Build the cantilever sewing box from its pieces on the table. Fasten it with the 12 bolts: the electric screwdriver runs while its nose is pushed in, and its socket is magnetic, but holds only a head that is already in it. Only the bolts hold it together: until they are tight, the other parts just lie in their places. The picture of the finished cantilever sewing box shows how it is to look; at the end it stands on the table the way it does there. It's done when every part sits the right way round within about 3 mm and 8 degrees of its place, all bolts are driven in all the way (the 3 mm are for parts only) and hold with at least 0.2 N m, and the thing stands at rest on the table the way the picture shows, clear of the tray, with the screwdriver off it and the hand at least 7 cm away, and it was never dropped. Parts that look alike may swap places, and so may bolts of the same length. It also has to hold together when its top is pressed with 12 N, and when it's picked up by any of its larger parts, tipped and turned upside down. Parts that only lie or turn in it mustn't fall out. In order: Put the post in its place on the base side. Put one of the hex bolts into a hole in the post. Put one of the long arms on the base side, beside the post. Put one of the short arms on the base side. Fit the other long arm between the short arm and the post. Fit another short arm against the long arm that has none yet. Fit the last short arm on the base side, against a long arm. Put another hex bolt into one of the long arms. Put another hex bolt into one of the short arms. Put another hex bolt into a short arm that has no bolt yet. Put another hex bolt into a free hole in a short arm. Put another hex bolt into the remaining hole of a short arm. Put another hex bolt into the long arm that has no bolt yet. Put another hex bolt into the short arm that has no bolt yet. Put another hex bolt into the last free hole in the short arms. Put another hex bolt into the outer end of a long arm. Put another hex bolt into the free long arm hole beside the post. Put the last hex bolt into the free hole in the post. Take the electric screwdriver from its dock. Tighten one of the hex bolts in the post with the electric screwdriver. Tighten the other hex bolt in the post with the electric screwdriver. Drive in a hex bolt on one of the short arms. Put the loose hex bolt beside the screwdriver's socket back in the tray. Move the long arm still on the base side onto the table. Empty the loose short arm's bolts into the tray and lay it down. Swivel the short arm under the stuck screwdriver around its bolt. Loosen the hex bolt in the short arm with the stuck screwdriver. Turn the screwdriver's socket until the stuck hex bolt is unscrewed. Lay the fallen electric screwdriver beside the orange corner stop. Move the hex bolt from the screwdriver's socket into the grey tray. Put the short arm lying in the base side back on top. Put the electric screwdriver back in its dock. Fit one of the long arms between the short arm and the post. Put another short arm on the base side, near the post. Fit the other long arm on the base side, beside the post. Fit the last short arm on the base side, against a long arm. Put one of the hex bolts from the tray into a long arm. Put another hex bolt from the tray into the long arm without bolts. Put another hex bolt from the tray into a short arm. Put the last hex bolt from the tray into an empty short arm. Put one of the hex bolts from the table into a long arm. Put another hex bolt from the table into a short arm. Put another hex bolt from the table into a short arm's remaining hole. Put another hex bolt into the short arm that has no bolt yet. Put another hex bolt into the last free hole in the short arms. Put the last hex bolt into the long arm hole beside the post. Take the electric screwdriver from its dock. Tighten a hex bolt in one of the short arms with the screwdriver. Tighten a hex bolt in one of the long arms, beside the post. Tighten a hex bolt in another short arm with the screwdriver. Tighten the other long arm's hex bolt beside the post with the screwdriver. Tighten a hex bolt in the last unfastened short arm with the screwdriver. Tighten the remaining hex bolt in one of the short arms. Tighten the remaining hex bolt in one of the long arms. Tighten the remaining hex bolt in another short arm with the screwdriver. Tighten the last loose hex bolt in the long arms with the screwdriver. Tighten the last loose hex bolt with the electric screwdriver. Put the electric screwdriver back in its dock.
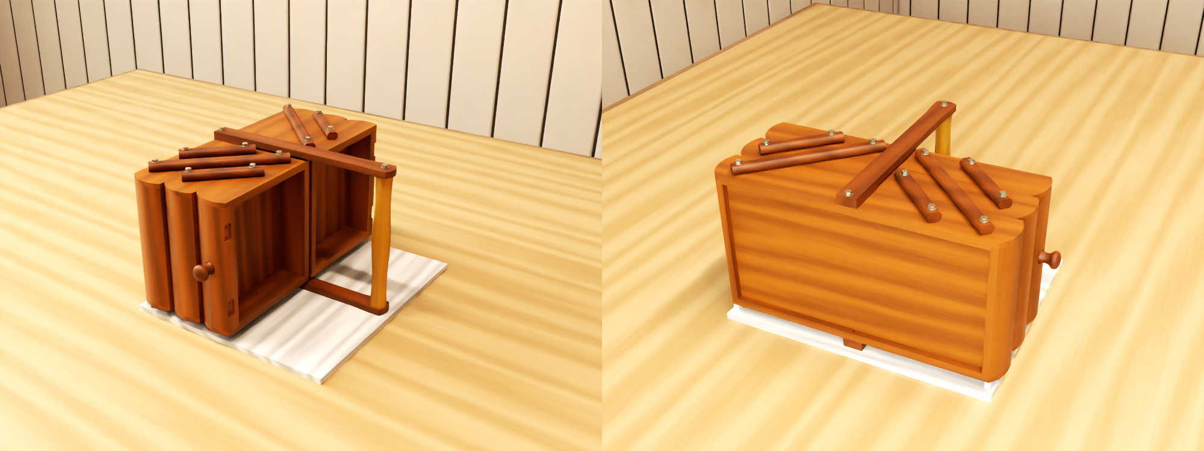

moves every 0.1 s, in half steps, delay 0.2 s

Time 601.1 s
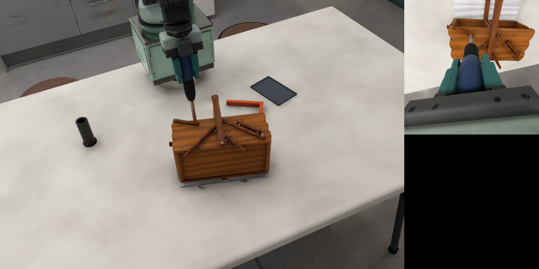C544 R479651459505599491595498531035e460552533

hold
hold
hold
hold
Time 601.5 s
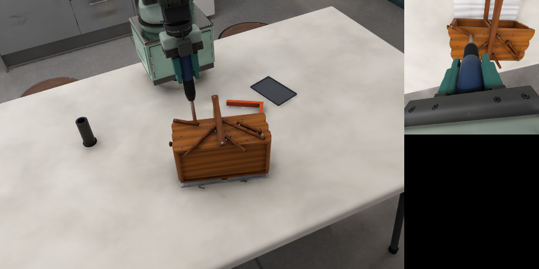C544 R479651459505599491595498531035e460552533

hold
hold
hold
hold
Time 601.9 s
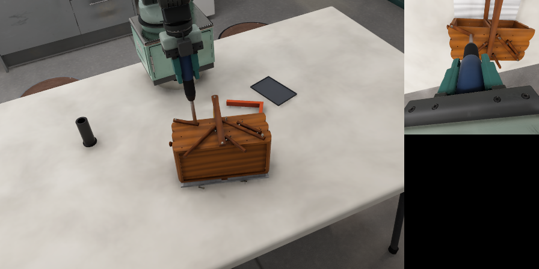C544 R479651459505599491595498531035e460552533

hold
hold
hold
hold
